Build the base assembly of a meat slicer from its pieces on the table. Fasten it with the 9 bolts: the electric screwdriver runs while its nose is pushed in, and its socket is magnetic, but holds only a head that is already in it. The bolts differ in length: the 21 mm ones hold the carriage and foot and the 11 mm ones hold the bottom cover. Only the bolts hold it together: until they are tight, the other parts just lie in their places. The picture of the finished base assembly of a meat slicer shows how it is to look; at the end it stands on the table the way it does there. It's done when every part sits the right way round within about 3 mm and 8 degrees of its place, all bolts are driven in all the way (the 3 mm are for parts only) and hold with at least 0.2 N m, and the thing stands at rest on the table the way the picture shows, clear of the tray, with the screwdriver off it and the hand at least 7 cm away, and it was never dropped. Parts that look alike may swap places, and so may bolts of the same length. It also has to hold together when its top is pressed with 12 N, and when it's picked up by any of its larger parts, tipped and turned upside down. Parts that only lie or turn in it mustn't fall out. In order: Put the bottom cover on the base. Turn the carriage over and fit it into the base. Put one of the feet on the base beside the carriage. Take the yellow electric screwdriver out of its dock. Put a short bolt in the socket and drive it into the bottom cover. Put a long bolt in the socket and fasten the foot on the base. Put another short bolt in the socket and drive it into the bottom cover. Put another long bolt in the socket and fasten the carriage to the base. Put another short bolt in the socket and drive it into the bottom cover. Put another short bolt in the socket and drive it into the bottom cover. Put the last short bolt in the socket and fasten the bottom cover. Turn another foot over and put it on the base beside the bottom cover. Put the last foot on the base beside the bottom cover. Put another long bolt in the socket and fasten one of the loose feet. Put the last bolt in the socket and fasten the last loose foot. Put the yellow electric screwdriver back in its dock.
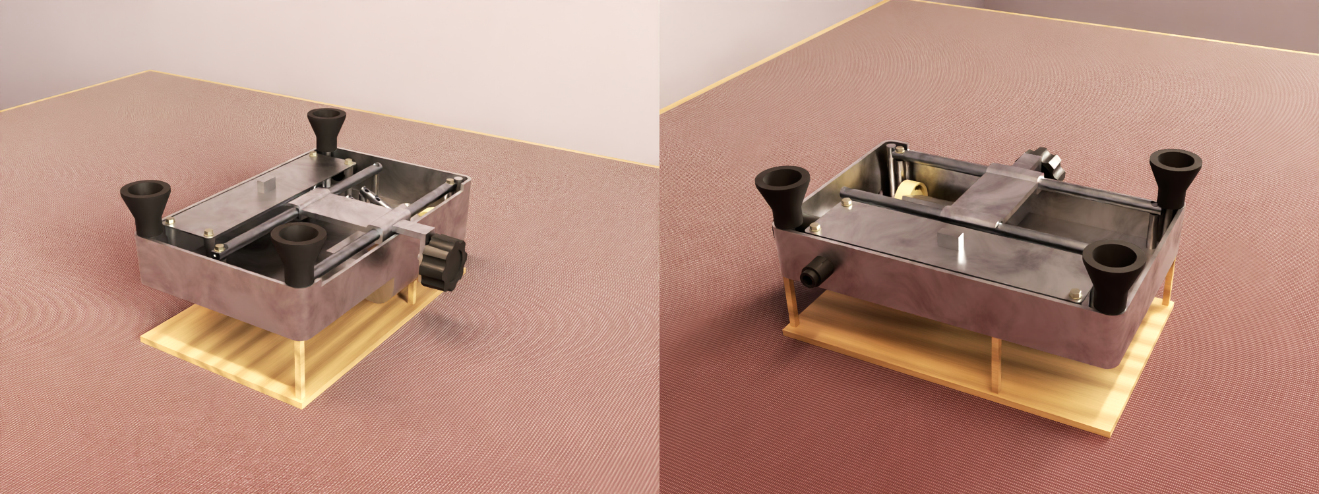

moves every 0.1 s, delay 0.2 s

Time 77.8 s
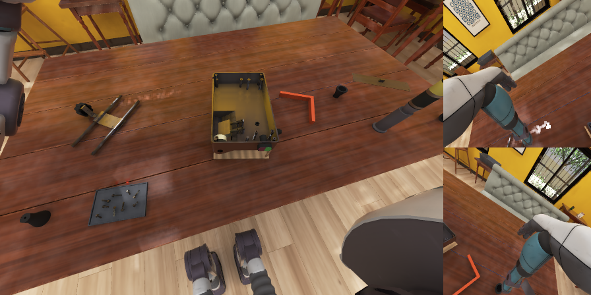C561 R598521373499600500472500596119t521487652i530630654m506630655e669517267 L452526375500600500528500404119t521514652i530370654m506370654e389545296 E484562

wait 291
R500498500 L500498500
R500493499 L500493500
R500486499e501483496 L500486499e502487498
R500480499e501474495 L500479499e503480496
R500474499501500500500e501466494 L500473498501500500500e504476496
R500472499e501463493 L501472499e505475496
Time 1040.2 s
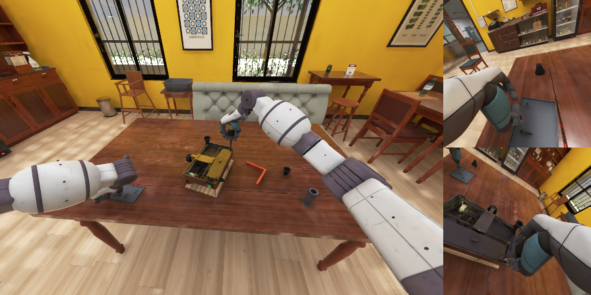C538 R512612416511599506413506550022t522531652i534574653m509573654e593583314 L365657351482596520592508539003t524458633i527425635m508445593e343560266 E500538

hold
hold
hold
hold
R500505500
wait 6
Re489518497
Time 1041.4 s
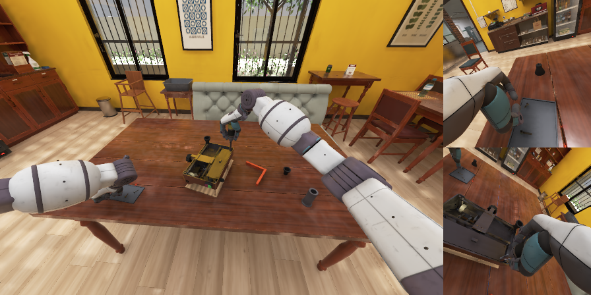C538 R512612416511599506413506550022t522531652i534574653m509573654e593583314 L365657351482596520592508539003t524458633i527425635m508445593e343560266 E500538

hold
R499505499
R499502499t502521495i498490497m499492496
R500501499
R500498499
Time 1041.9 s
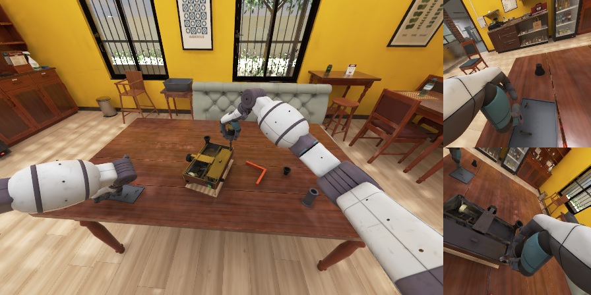C538 R512612416511599506414506550022t522531652i534574653m509573654e591587314 L365656351482596520592508539003t524458633i527425635m508445593e343560266 E500538

R500497500
R500496500
R500495499t503521494
R499494499
hold
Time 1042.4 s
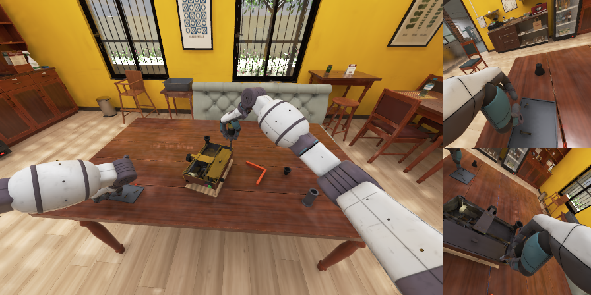C538 R512610415511599506414506550022t521531653i534575654m508573653e591586313 L365657350482596520592508539003t524458633i527425635m508445593e343560265 E500538

hold
hold
hold
hold
hold
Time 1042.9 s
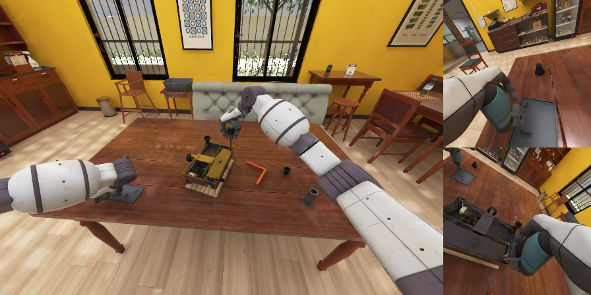C538 R512610416510599506414506550022t521531652i534575654m508573653e591586314 L365657350482596520592508539003t524458633i527425635m508445593e343560265 E500538

hold
hold
hold
hold
Rm500493496
hold
hold
Ri498489496
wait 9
Ri497488496
hold
hold
hold
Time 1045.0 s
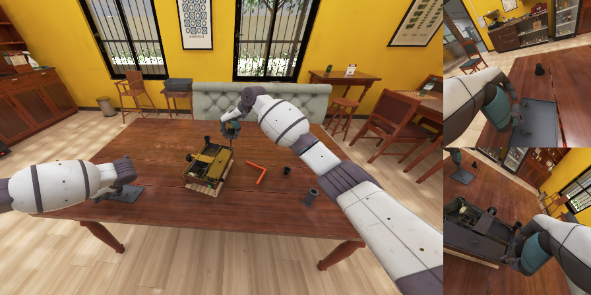C538 R512610416510599506414506550022t521531652i533575654m508573653e591586314 L365657350482596520592508539003t524458633i527425635m508445593e343560265 E500538

Rm500493497
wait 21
R501499500
R501500500
R500502500
R499503500
R499502499
R500500499
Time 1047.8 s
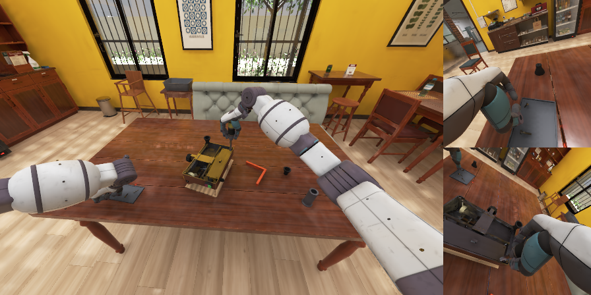C538 R512610416511599506414506550022t521531652i533575654m508573653e591586314 L365657350482596520592508539003t524458633i527425635m508445593e343560265 E500538

R500501500m500494497
hold
hold
hold
R500502500
hold
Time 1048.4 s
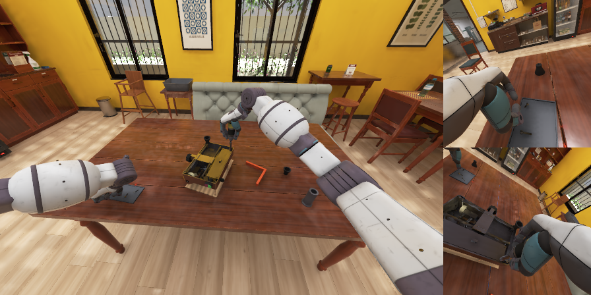C538 R512611416511599506414506550022t521531652i533575654m509573653e590587314 L365657350482596520592508539003t524458633i527425635m508445593e343560266 E500538

hold
hold
hold
R500502500
hold
R500503500
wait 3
Ri498488495
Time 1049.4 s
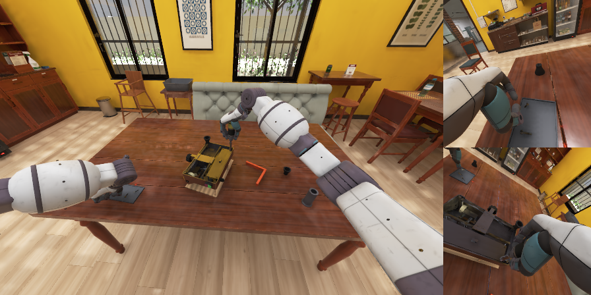C538 R512611416511599506414506550022t521531652i533575654m509573653e590587314 L365657351482596520592508539003t524458633i527425635m508445593e343560266 E500538

R500503500
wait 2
R500503500
Rt507521494i498489496
hold
R500504500
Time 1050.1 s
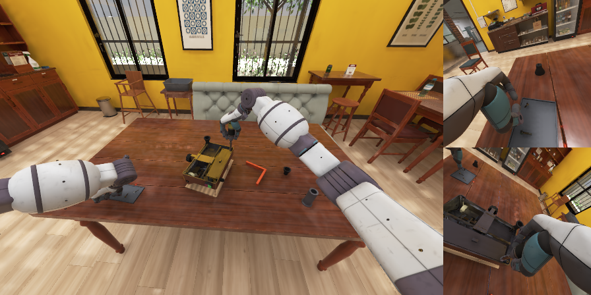C538 R512611416511599506413506549022t519531652i533574653m509574653e590587314 L365657351482596520592508539003t524458633i527425635m508445593e343560266 E500538

hold
hold
Rt506521495
hold
hold
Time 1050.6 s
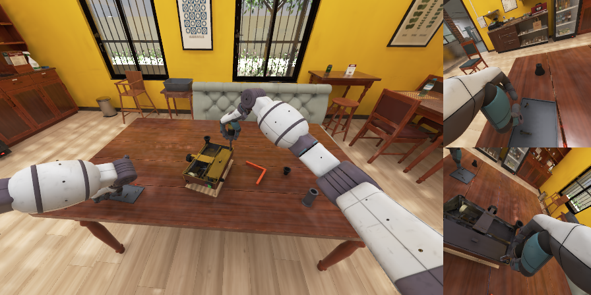C538 R512612416511599506413506550022t520531652i533574653m509573653e590587314 L365657351482596520592508539003t524458633i527425635m508445593e343560266 E500538

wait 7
Rt506521494
hold
hold
hold
hold
Ri498488496
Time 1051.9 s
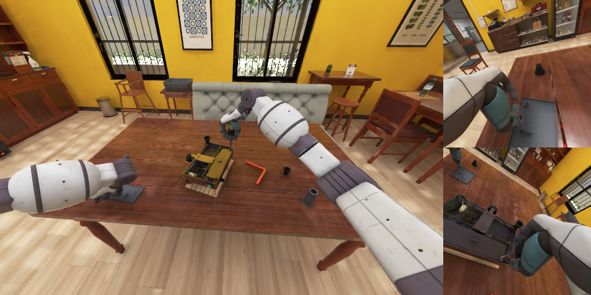C538 R512612416511599506413506550022t521531652i533574653m509573653e590587314 L365657351482596520592508539003t524458633i527425635m508445593e343560266 E500538

hold
hold
hold
Rt506521495
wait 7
Rt507521494
hold
Rm499494498
hold
hold
Rm500495498
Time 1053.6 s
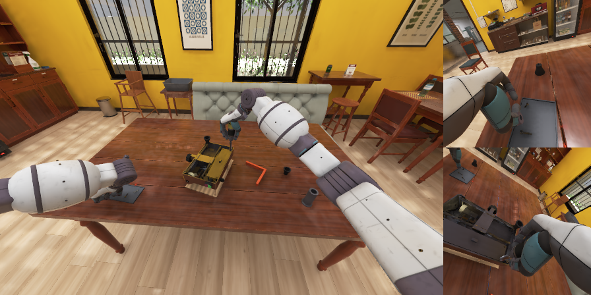C538 R512611416511599506413506550022t522531652i534574654m509573653e590587314 L365657351482596520592508539003t524458633i527425635m508445593e343560266 E500538

hold
hold
Rt506521494
hold
hold
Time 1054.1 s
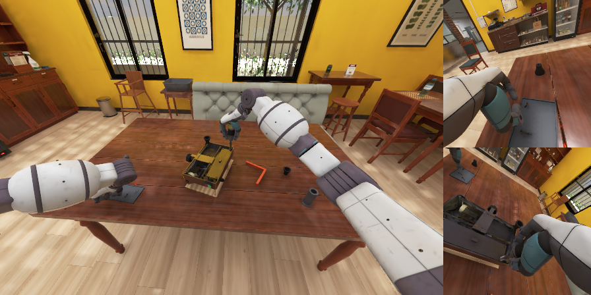C538 R512611416511599506414506550022t522531652i534574654m508573654e590587314 L365657351482596520592508539003t524458633i527425635m508445593e343560266 E500538

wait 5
Rt505521495
hold
hold
Rt505521494
hold
hold
Le500504499
Le500510496
Le500514494
Le500514493
Le500515493
Le500515493
Le500515494
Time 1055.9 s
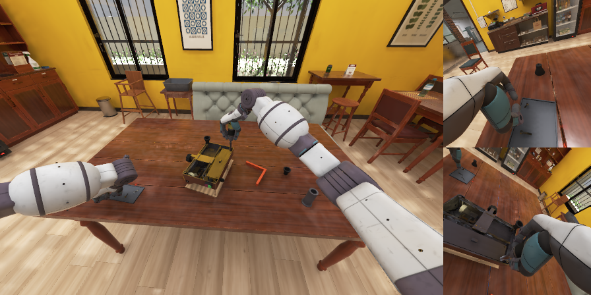C538 R512612416511599506414506550022t522531652i534574654m508573654e590587314 L365657351482596520592509539003t524458633i527425635m508445593e343565264 E500538

hold
Le501507497
R500503500
hold
hold
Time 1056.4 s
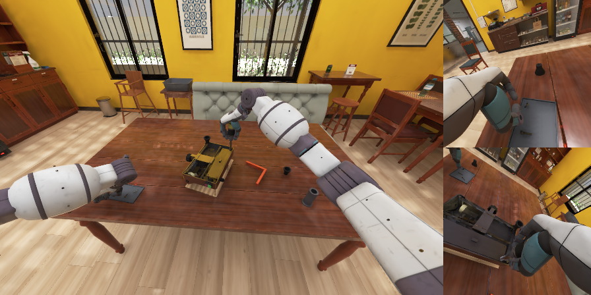C538 R512611416511599506414506550022t522531652i534574654m508573654e590587314 L365656351483596520592508539003t524458633i527425635m508445593e343571260 E500538

hold
hold
hold
hold
hold
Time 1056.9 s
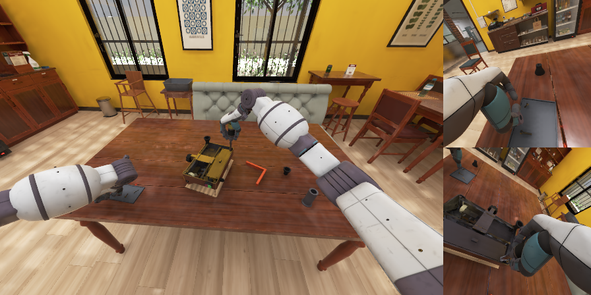C538 R512612416511599506413506549022t521531652i534574654m508573654e590587314 L365657351482596520592508539003t524458633i527425635m508445593e343571260 E500538

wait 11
Ri498488495
hold
Rt506522494
L500501501500499500500
R500502500 L499502502
R500500500 L498505505500499500500
R500497499 L497508508500498500500
R500493499 L498512510500497500500
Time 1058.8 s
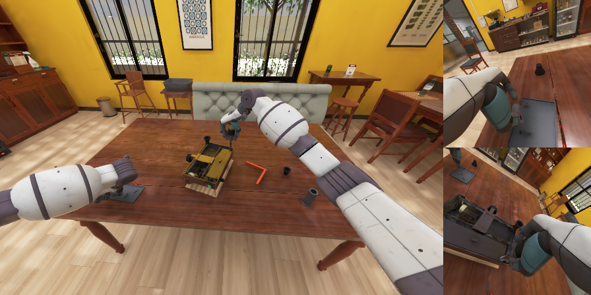C538 R512612416511599506413506550022t521531652i534574653m508573654e590587314 L365657351482596520591508540003t524458633i527425635m508445593e343571261 E500538

R499486500 L498512509
R499478499 L499511505501499500500
R499472498 L499508501
R500476498i497487495 L500507499
R500482500 L500504500
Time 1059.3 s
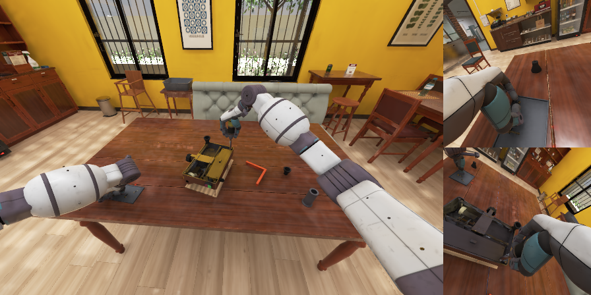C538 R512607416510599506413506550022t522531652i534574653m508573654e590585314 L364662355482596520590508543003t524458633i527425635m508445593e346574263 E500538

R501489501
R500495501 L499503500t500500501
hold
Rt504521494
hold
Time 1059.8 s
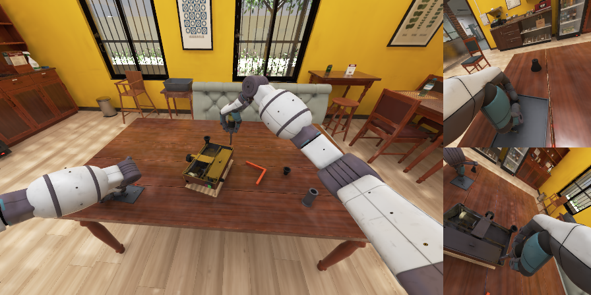C538 R512599416510599506413506550022t522531652i533575653m508573654e590581316 L364664355482596520590508543002t524457632i527425635m508445593e346575264 E500538

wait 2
Lt501501502
Lt500499501i500502500
Lt501500500i500501499
Lt500498499i500503499m500500498
Lt501496498i501504498m500501496
Lt500496499
Lm500500496
Li500502500m500500496
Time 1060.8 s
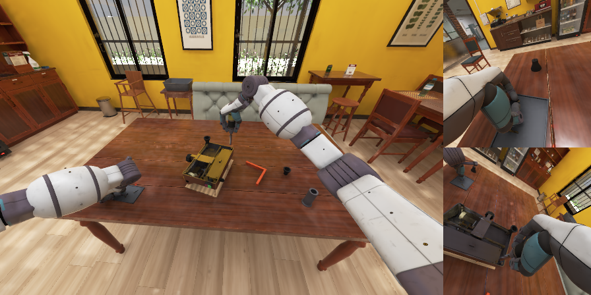C538 R512599416510599506414506550022t522531652i533575653m508573654e590581316 L364664355482596520590508543000t525454631i527429634m508446590e346575264 E500538

Lt500499500m500500496
Lt500499500m500500496
L500500500t499503503i499497502m500500507
Rt503521495
Lt499504504
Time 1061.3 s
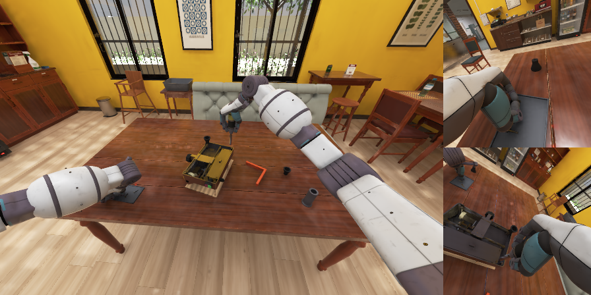C538 R512599416510599506414506550022t522531652i533575653m508573654e590581316 L364664355482596520590508543000t525452631i528432633m509446585e346575264 E500538

Lt499504503
Lt499504503
Lt499505503
hold
L501503500
L501504499t499505502
L501504499499501500500
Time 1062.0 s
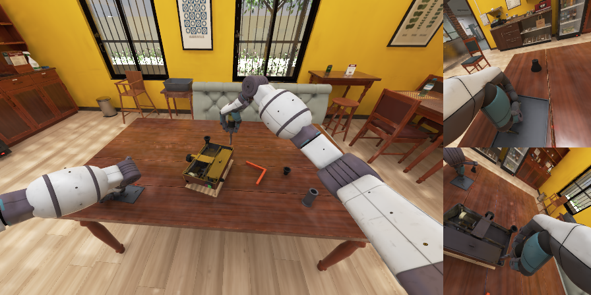C538 R512599416510599506414506550022t522531653i533575654m508573654e590581316 L364664355482596520590508543000t524454633i527428635m509446592e346575264 E500538

hold
Lt497506503
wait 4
Lt498503502i500501500
Lt499497501i501505500
hold
Lt499497501i500505500
Lt499497501i500503500
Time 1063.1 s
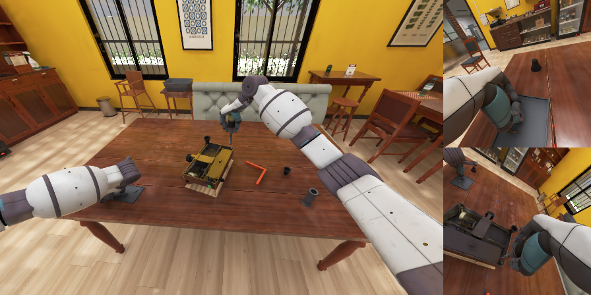C538 R512599416510599506414506550022t522531653i533575654m508573654e590581316 L364664355482596520590508542000t525453633i527431636m509446592e346575264 E500538

Lt499502500i500501499
Lt500500499i501503498m500500499
Rt503521494 Lt500498498i501505497m500500496
hold
Lm500500496
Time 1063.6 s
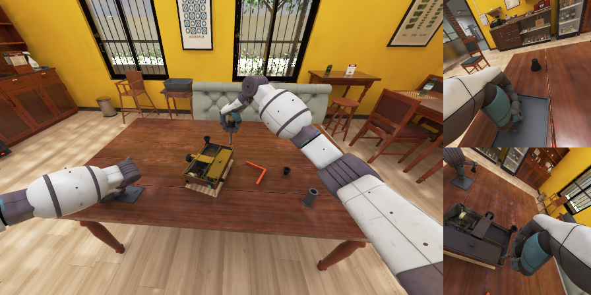C538 R512599416510599506414506550022t522531653i533575654m508573654e590581316 L364664355482596520590508542000t525452632i528433635m509446592e346575264 E500538

Lm500500496
Lm500500496
Lm500500496
Lm500500496
Lm500500496
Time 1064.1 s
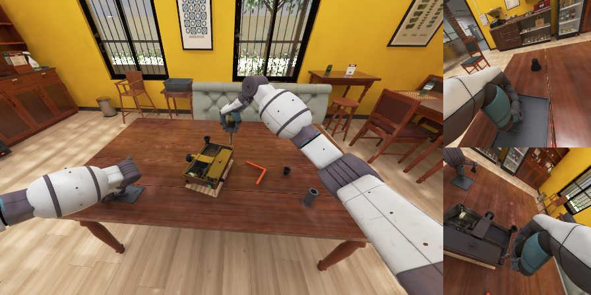C538 R512599416510599506414506550022t522531652i533575654m508573654e590581316 L364664355482596520590508542000t525452632i528434635m509446586e346575264 E500538

Lm500500496
Lm500499497
L499500499
L499496500m500499499
L499493500
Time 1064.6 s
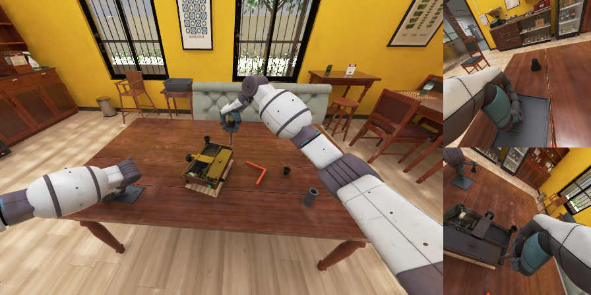C538 R512599416510599506414506550022t522531652i533575654m508573654e590581316 L364664355482596520590508542000t525452632i528434635m509445579e346575264 E500538

L500491500t500496499
L500494499
Rt502521494
L500500500
hold
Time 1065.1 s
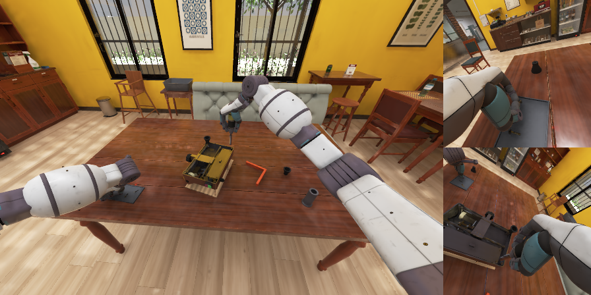C538 R512599416510599506414506550022t522531652i533575654m508573654e590581316 L364661355482596520590508542000t525452633i528434635m509444579e346574263 E500538

hold
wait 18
Lt501496498
hold
hold
hold
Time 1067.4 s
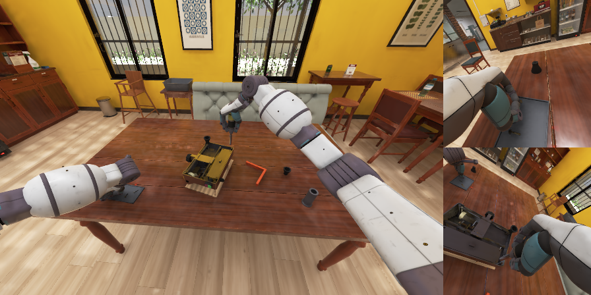C538 R512599416510599506414506550022t521531652i533575653m508573654e590581316 L364661355482596520590508542000t525452633i528434635m509444579e346574263 E500538

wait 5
L500499500
L500496500
L501493500501501500500
L502490500501503500500
L504488502502506500500
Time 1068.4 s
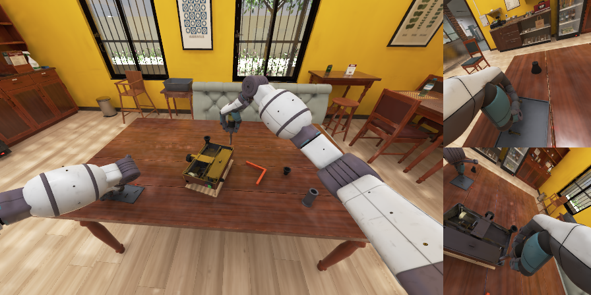C538 R512599416510599505414506550022t521531652i533575653m508573654e590581316 L364661355482596520590508542000t525452633i528434635m509444579e346574263 E500538

L505486504503509499500
L508487505504512498500
L509488506505514498500
L510489507506516498500
L511490508506517498500e490487486
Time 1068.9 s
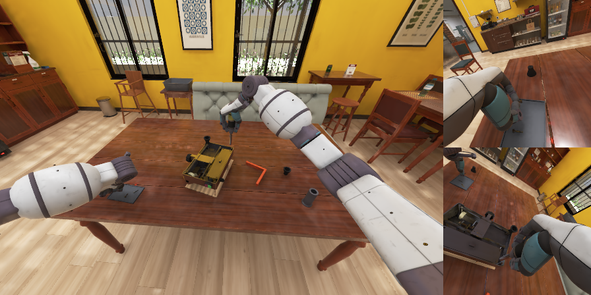C538 R512599416510599505414506550022t521531652i533575653m508573654e590581316 L367654357487595527596505528000t525452633i528434635m509444579e342570258 E500538

L511491508506518497500
L511490508506518496500
L511490507505517496500
L511490507505517496500
L511490507505518495500
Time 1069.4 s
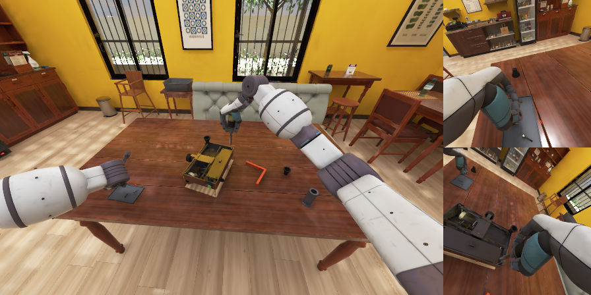C538 R512599416510599505414506550022t521531652i533575653m508573654e590581316 L373649361499593537600500501000t525452633i528434635m509444579e338565252 E500538

L510490507505518495500
L511489508505518495500t501495498
L511490509505517495500
L510490509504517494500
L510491509504517494500
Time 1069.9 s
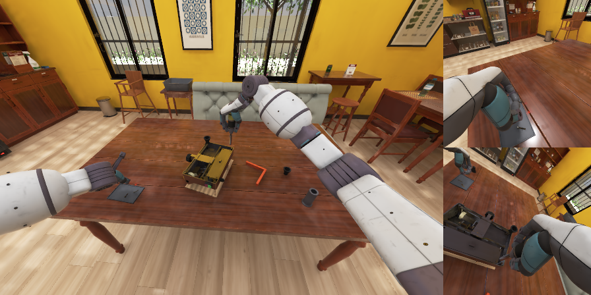C538 R512599416510599505414506550022t521531652i533575653m508573654e590581316 L380644366518589541595494470000t525452633i528434635m509444579e334561244 E500538

R498498499 L510490509504518494500
R494496498501499501500 L510490508503518493500
R488493496502497503500 L510489508503518493500
R482491493503495505500 L511489509502517493500e498491497
R474489490504494506500 L510490509502517493500
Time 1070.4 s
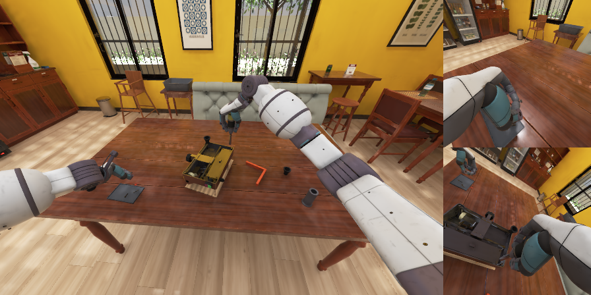C538 R511599415510599506413506549022t521531652i533575653m508573654e590581316 L386639370539584537581488442000t525451633i528434635m509444579e332557238 E500538

R467487488506492508500 L511490509502517493500
R461486485507491510500 L510491509501517494500
R458488483506490511500 L511490509501518494500
R458490481506490512500m500496498 L511489510501518493500
R458492481506489512500 L511490510500517493500
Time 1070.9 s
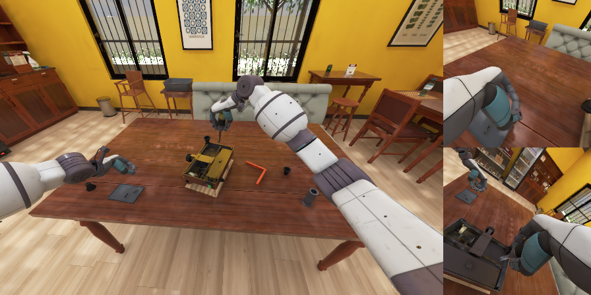C538 R494593410494598516408488537022t521531652i533575653m508573654e585588315 L394633374559578523555482418000t525451633i528434635m509444579e332554239 E500538

R458492479506489513500 L512491510499517493500
R457492478505489513500m500495498 L513490510499517493500
R459492478504489514500 L512490510499517493500
R458492476504488514500 L513490510499517494500
R460493476504489514500e481519492 L513490510498518494500e511510526
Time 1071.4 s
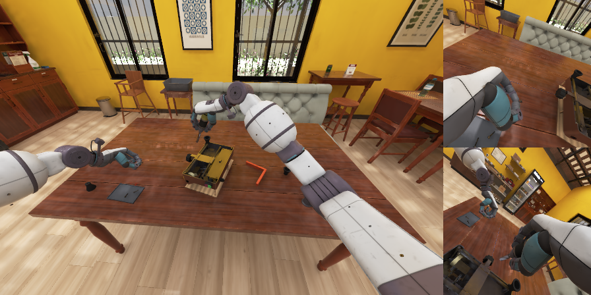C538 R473589401472593522407467519022t521531652i533575653m508573654e579597312 L400629378570571504528478407000t525451633i528434635m509444579e334556245 E500538

R460493475504489514500e487513494 L514491509498518494500
R463495477503490513500e491508496 L515490509498517494500
R468497480502491511500 L515491509497517495500
R473501484501493509500 L515489508497516495500
R476505489500495507500 L515489506497513496500i501503499
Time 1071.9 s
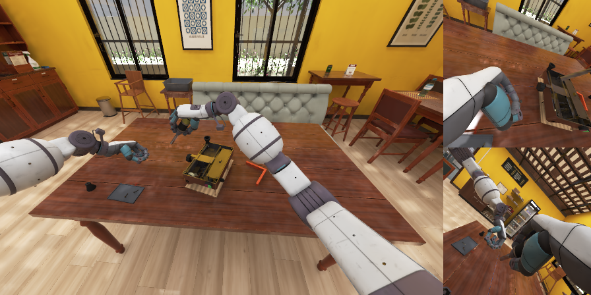C538 R451585388446582521416445498022t521531652i533575653m508573654e571605309 L407624382575563479496473404000t525451633i528434635m509444579e340562258 E500538

R482507494500497504500 L513489504498510497500
R488507497 L512489503499507498500
R493506499 L509491501499504499500i500503499
R495503499 L507494500
R497501499 L503497499t501495497
